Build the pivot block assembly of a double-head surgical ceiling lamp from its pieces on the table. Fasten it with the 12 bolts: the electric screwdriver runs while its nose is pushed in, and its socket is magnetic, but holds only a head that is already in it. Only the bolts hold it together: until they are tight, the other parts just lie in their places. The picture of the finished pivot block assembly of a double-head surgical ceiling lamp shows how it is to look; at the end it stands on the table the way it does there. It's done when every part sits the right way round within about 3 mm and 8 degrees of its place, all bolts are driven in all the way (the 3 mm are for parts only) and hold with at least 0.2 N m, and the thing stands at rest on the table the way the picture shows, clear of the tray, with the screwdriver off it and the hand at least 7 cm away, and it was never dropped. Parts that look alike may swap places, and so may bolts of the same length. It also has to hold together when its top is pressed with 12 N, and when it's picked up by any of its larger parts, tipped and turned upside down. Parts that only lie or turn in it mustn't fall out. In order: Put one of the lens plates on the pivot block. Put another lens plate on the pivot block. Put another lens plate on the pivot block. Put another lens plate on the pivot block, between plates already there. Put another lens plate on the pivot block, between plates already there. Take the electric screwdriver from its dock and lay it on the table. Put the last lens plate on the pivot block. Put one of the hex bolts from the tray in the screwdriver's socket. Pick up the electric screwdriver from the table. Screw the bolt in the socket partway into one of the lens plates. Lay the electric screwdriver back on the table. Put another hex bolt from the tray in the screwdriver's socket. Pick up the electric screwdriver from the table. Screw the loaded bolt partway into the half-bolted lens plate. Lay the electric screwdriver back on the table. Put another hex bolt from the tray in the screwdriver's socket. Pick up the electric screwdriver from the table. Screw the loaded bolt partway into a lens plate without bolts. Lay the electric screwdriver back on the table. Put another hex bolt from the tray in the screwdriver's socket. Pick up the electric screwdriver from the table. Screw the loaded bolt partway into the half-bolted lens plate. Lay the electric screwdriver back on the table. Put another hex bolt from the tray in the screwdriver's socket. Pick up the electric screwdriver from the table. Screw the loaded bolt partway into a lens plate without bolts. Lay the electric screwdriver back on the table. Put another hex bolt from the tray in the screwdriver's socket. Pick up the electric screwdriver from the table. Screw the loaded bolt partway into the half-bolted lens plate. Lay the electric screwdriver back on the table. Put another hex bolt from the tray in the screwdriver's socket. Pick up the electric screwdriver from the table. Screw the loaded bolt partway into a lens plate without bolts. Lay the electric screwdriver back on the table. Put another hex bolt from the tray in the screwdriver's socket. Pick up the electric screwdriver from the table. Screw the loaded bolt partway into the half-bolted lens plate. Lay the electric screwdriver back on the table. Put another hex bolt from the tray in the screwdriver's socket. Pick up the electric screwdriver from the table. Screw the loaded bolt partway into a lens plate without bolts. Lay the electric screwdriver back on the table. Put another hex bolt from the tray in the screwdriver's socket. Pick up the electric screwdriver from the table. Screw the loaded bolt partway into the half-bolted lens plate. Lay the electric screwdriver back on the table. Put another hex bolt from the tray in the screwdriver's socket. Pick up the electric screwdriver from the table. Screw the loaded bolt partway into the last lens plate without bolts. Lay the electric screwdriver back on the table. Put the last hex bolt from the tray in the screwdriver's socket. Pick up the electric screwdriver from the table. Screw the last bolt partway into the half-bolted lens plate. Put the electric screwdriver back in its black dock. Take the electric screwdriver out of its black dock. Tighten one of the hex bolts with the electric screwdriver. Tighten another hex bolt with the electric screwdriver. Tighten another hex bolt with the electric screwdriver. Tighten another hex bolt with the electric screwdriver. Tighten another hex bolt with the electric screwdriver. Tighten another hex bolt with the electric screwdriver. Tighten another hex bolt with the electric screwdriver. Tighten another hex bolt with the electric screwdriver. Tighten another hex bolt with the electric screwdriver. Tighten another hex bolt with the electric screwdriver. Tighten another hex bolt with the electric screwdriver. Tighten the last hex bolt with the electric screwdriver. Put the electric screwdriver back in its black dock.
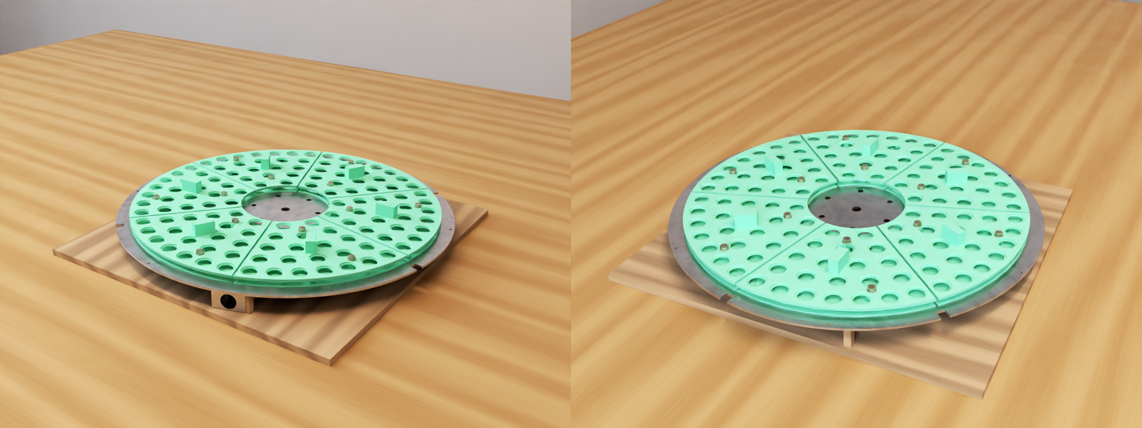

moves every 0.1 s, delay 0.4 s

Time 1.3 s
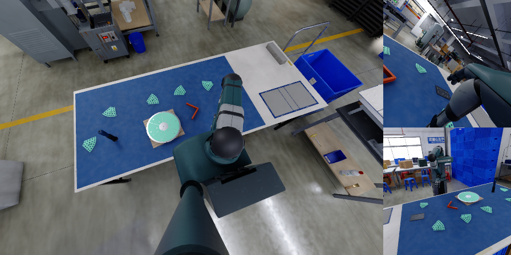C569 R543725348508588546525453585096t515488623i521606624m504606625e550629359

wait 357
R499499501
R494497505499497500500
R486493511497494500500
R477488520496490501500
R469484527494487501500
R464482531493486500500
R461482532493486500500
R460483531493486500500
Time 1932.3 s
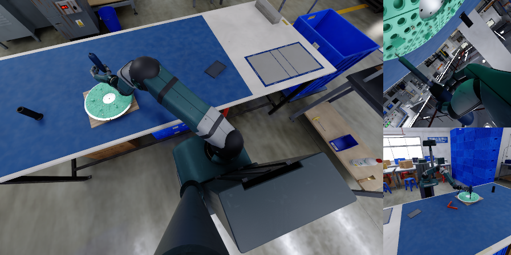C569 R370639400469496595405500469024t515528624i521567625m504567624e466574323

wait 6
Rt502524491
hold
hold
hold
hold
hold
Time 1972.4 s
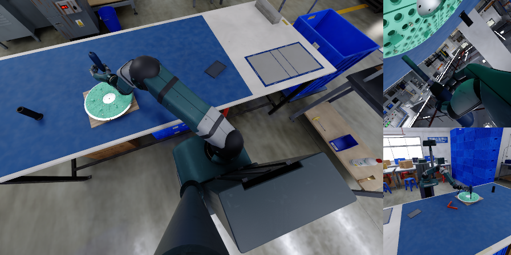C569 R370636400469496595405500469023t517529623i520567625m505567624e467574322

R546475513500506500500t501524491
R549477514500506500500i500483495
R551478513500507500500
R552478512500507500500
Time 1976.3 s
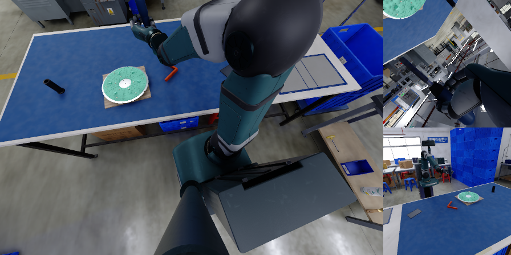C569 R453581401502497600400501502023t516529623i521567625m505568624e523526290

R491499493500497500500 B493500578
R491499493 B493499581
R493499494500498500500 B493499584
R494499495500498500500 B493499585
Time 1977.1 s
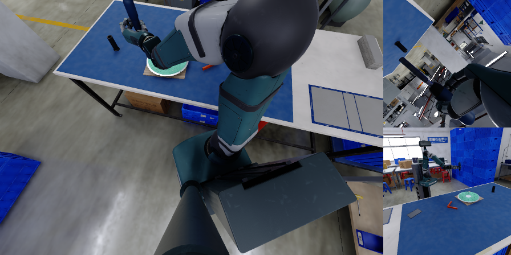C569 R444581396495497600400500495023t516529623i521567625m505568624e522526290

B493499587
R501499500t502523492i499482494 B493499586
R502499501 B492499584
R504499502500501500500 B493499581
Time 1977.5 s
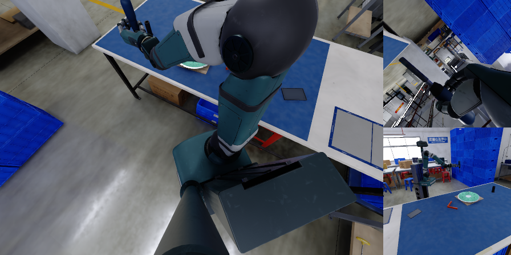C569 R443580394494497600400501494023t516530623i521567625m505568624e522526290

R505500503 B493499578
R505500504500501500500 B494499575
R506499504500501500500 B494499571
R507499504500502500500 B494499568
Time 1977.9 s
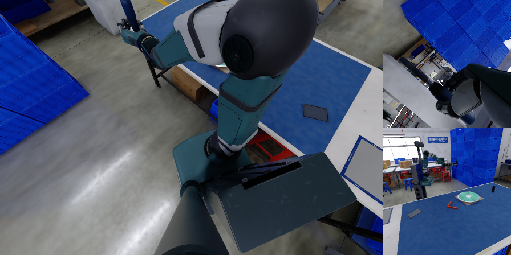C569 R443580395494497600400501494023t516530623i521567625m505568624e522526290

R509499505500502500500 B495499563
R510499506500502500500 B495499557
R511500508500503500500 B496500551
R512500508500503500500 B496500546
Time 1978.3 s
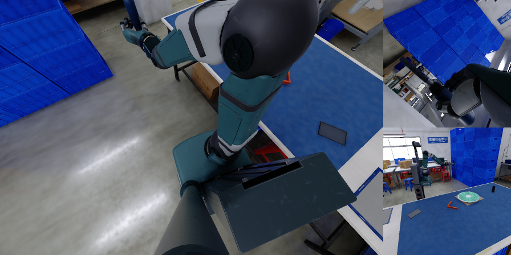C569 R446580396496497600400501496023t516530623i521567625m505568624e522526290

R512499508500503500500 B497500540
R513499508500503500500 B497500534
R514499508500503500500 B498500527
R514500508500503500500 B498500521
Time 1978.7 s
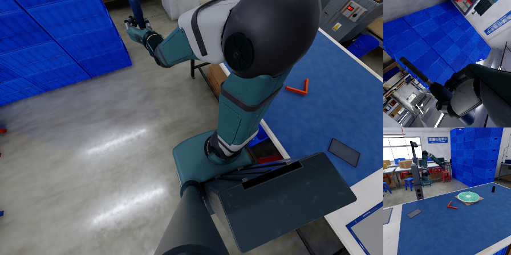C569 R450580399500496600400501500023t516530623i521567625m505568624e522526290

R515500509500504500500 B499500514
R515499509500504500500 B500500507
R515499509500504500500 B503500502
R513499507500503501500 B509500500
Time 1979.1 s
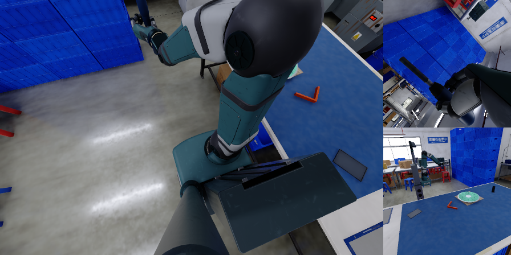C569 R455580402504496600400501504023t516530623i521567625m505568624e522525290

R509500505 B517500500
R504500504500501500500 B526500502
B534500503
R499500500 B541500504
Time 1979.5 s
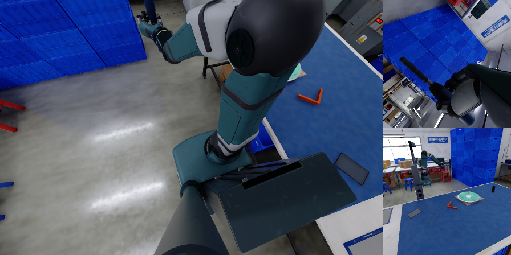C569 R461580406509496600400501509023t516530623i521567625m505568624e523525290

R498500500 B548500504
B555500504
R499500501500500500500 B560500504
Rt501523492 B564500504
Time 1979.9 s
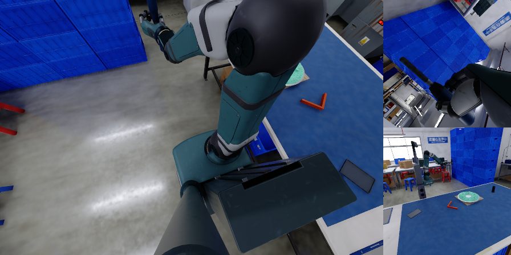C569 R463580407510496599401500510023t516530623i521567625m505568624e524525288

B568500504
B571500504
B573500504
B574500504
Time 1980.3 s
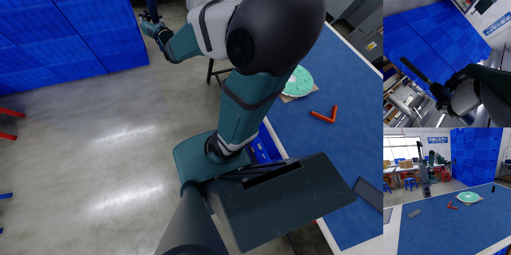C569 R462581406510496599400500510023t516530623i521567625m505568624e524526287

R500499499 B574500504
B572501504
B570501504
B567500503
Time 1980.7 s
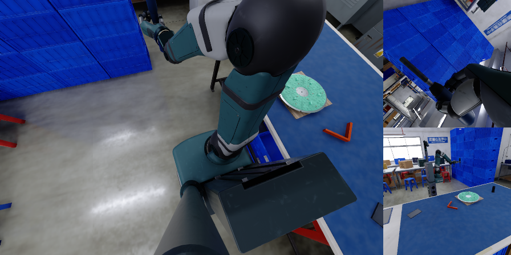C569 R462580406510496599400500510023t516530623i521567625m505568624e524525287

R501500501 B563500502
R502499500 B559500503
B553500503
B546500502
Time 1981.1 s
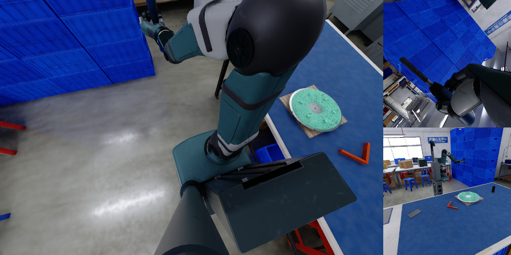C569 R462581406510496599400500510023t516530623i521567625m505568624e523525290

B538500502
B531500502
R501499499 B524500501
R502499500 B515500501
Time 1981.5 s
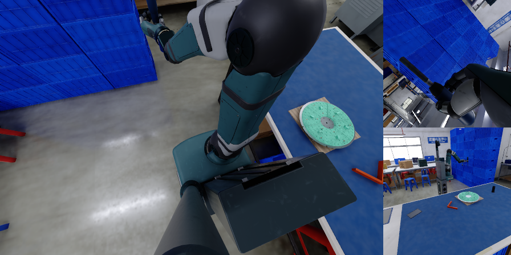C569 R463581406510496599401500510023t516530623i521567625m505568624e524526287

R503499500 B507500500
R503498500500501500500 B501500496
R505498502 B499500489
R510499505500502500500 B499500482
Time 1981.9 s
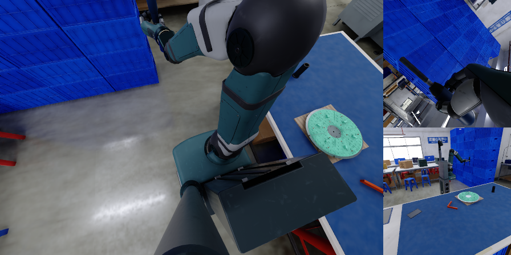C569 R463581406510496599401500510023t516530623i521567625m505568624e523526289

R514500507500503500500 B500500476
R515500507500503500500 B500500470
R515499507500503500500 B500500463
R515499506500503500500 B499500457
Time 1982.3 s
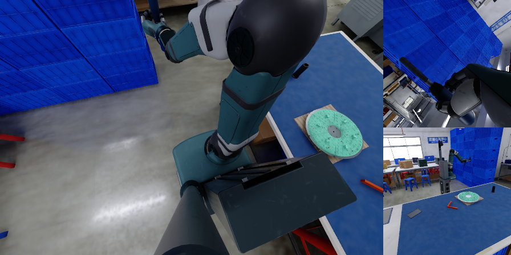C569 R464580407512496599401500512023t516530623i521567625m505568624e523525290

R515499506500503500500 B499500451
R515500506500503500500 B499500446
R514500506500503500500 B500500441
R513500506500503500500 B500500436
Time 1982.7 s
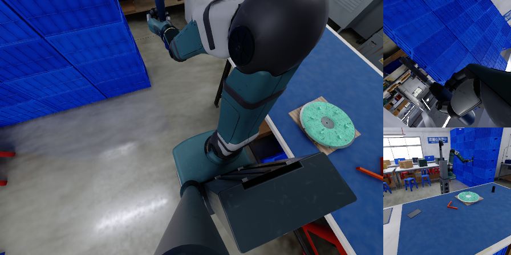C569 R471580410516496599401501516023t516530623i521567625m505568624e523525290

R513499505500503500500 B499500431
R512499505500503500500 B499500427
R512499504500503500500 B499500423
R510499504 B499500420
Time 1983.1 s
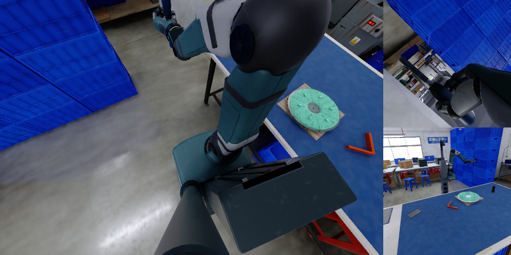C569 R476581412520496598402501520023t516530623i521567625m505568624e524525290

R509499503500502500500 B499500418
R508499502 B499500415
R507500502500502500500 B499500414
R506500502 B499500412
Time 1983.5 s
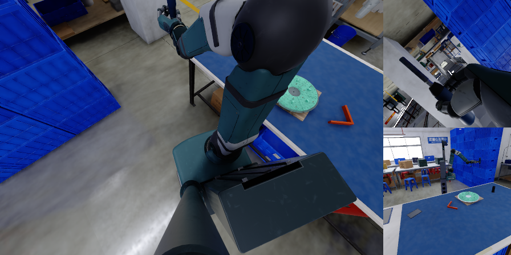C569 R481581414524496597403501524023t516530623i521567625m505568624e524525291

R505499501 B499500412
R503499501 B499500411
B499500413
B499500413
